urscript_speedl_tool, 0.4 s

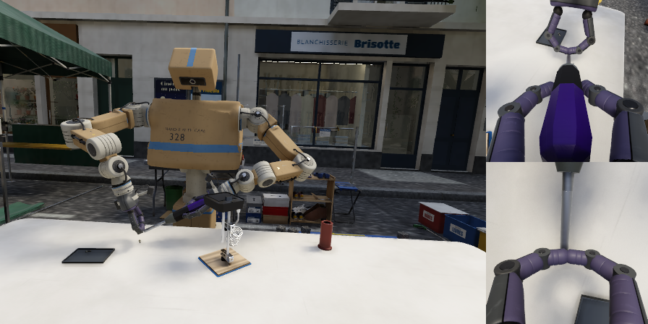R -323 363 785, 34 94 10, 24 1 -97, 0, tips 0 -5 129, 0 5 129. L -186 300 818, -86 45 -21, -31 -15 94, 27, tips 0 23 145, 0 -21 146. Base. Camera 409, 1 14 99, 100 -4 0

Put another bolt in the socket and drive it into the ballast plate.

speedl(in_tool([-0.004, 0.001, 0.000, 0.00, 0.00, 0.00]), a=5) # right
rq_move(230) # right
set_thumb([0.000, -0.040, 0.011]) # right
set_index([0.000, 0.045, 0.015]) # right
speedl(in_tool([0.000, 0.000, 0.000, 0.00, 0.00, 0.00]), a=5) # left
rq_move(230) # left
set_thumb([0.000, 0.000, 0.000]) # left
set_index([0.000, 0.000, 0.000]) # left
set_base([0.000, 0.000, 0.000])
